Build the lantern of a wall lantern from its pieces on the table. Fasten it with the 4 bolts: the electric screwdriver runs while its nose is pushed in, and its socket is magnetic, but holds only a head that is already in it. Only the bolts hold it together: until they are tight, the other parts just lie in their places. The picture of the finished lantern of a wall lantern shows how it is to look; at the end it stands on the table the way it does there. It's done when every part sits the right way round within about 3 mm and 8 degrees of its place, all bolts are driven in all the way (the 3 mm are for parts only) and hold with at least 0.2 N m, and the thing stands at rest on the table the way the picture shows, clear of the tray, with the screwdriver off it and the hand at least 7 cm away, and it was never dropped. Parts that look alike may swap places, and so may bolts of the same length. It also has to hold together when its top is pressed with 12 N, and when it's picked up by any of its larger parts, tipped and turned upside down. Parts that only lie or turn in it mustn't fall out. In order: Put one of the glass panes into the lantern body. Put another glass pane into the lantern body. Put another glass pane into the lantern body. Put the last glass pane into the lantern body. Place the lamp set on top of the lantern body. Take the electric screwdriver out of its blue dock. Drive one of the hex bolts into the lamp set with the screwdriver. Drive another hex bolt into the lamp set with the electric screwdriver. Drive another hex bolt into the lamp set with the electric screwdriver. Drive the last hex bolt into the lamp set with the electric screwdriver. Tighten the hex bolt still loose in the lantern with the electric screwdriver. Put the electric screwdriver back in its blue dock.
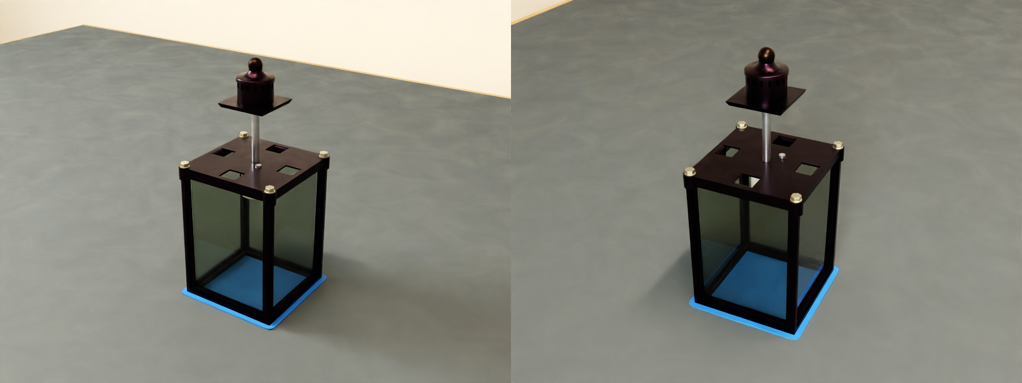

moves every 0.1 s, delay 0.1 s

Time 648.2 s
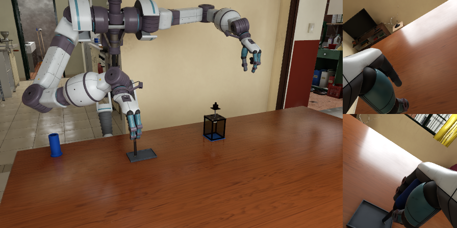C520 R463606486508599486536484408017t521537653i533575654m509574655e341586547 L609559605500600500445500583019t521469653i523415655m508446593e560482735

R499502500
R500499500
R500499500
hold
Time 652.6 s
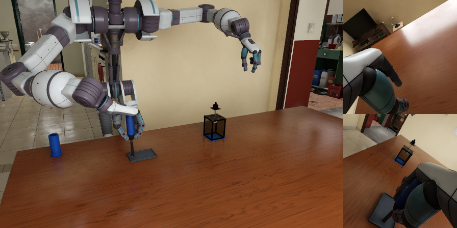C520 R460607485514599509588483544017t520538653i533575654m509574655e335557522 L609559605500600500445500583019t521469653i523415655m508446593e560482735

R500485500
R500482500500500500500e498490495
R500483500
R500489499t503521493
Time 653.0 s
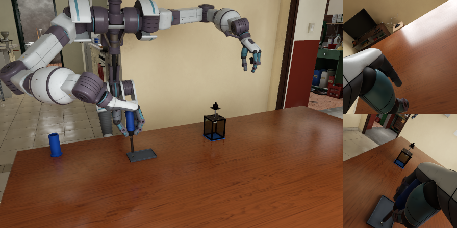C520 R460601485514599509588484544017t521538653i533575654m509574655e335555521 L609559605500600500445500583019t521469653i523415655m508446593e560482735

R501495500
hold
hold
hold
hold
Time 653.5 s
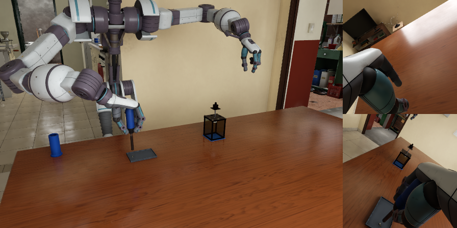C520 R460599485514599509588484544017t520538653i533575654m508574655e335554521 L609559605500600500445500583019t521469653i523415655m508446593e560482735

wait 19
Rt504521494
hold
hold
hold
hold
hold
hold
hold
hold
hold
hold
hold
hold
hold
hold
hold
hold
hold
R500499502499499501500
R502499507495496503500
R505500513489493505500
R508501520484490507500
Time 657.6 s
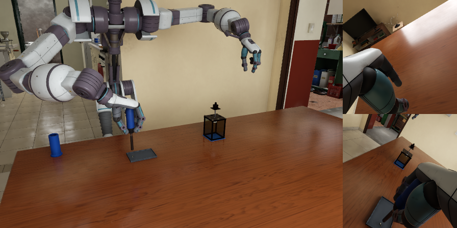C520 R460600486512599507587486546017t521538653i533575654m508574655e336553520 L609559605500600500445500583019t521469653i523415655m508446593e560482735

R508503525480488509500
R508505528478486511500
R507507529477486511500
R506509528477485511500
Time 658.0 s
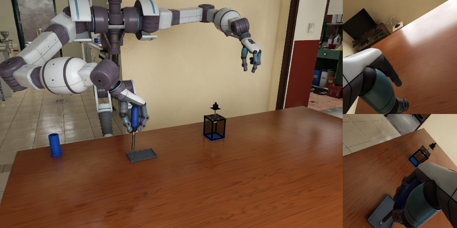C520 R463601494502598482579510560017t521538653i533575654m508574655e338550518 L609559605500600500445500583019t521469653i523415655m508446593e560482735

R503511528477485511500
R502514527477485512500
R501517526476485512500
R499518524476485511500
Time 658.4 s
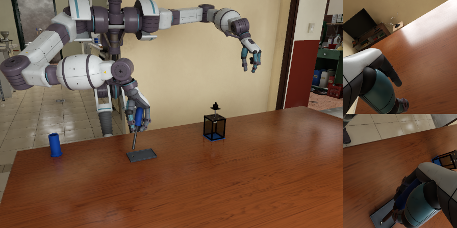C520 R464606503494587450562542566017t521538653i533576654m508574655e343549516 L609559605500600500445500583019t521469653i523415655m508446593e560482735

R498519522478486511500
R497518518481488510500
R497517514484490508500
R497515509489493506500m500493497e509503500
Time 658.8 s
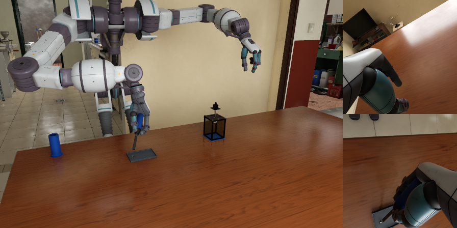C520 R463613511496566425541570559017t521538653i533576654m508574655e350551515 L609559605500600500445500583019t521469653i523415655m508446593e560482735

R498512505493496504500
R499508501497498502500
R499506501
hold
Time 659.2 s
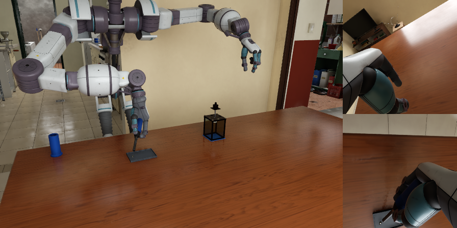C520 R463617513498556417533579552016t521538653i533576654m509574655e352553516 L609559605500600500445500583019t521469653i523415655m508446593e560482735

R500500500
hold
hold
hold
hold
Rt503521493
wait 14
R500500499
R499500497
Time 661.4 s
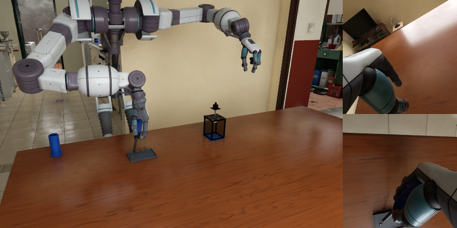C520 R463618513498556417533578553016t521538653i533576654m509574655e352553516 L609559605500600500445500583019t521469653i523415655m508446593e560482735

R499500495500499500500
R499500494
R499500494500499500500
R499500494500499500500
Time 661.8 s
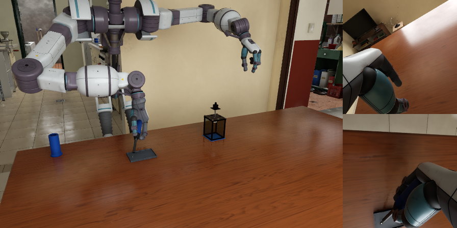C520 R462618511498556417532578553016t521538653i533576654m509574655e351552516 L609559605500600500445500583019t521469653i523415655m508446593e560482735

R499500495
R499502496
R499503497
R500503498
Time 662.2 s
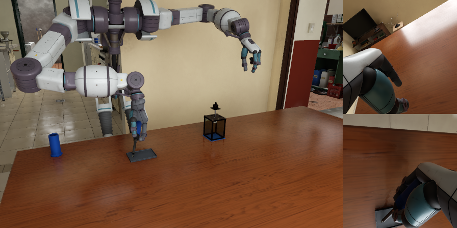C520 R462619509499556417532579553016t521538653i533576654m509574655e351552515 L609559605500600500445500583019t521469653i523415655m508446593e560482735

hold
R501501500
R500502501
R500502501
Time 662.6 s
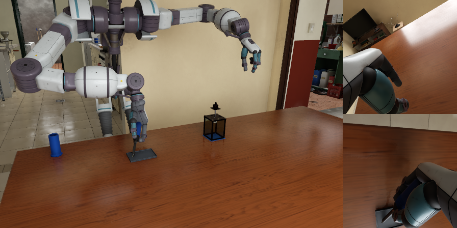C520 R462620508499556417532579553016t521538653i533576654m509574655e351552516 L609559605500600500445500583019t521469653i523415655m508446593e560482735

R500499500m500494497
R500499500
hold
hold
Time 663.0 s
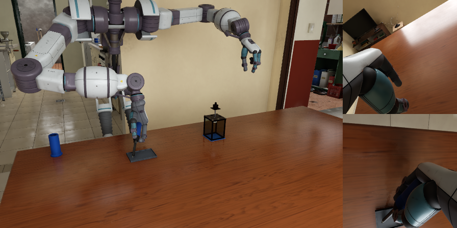C520 R462620508499556417532579553016t521538653i533576654m509574655e351552516 L609559605500600500445500583019t521469653i523415655m508446593e560482735

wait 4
R500500500500500499500
R500500499
R499500498500501497500
R499500497500502495500
R498500497500503493500
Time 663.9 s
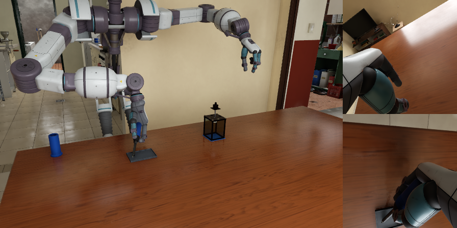C520 R462620508500556417534578552017t521538653i533576654m509574654e350553516 L609559605500600500445500583019t521469653i523415655m508446593e560482735

R499500497500504492500
R498500496500504490500
R499500494500505489500
R498501494500505488500
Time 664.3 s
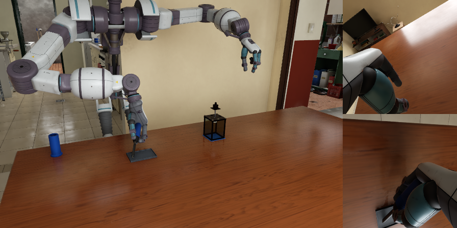C520 R462620506501555417545574550017t521538653i533576654m509574654e344554518 L609559605500600500445500583019t521469653i523415655m508446593e560482735

R498501494500505488500
R498500494500506488500
R499500494500507487500
R499500495500506488500
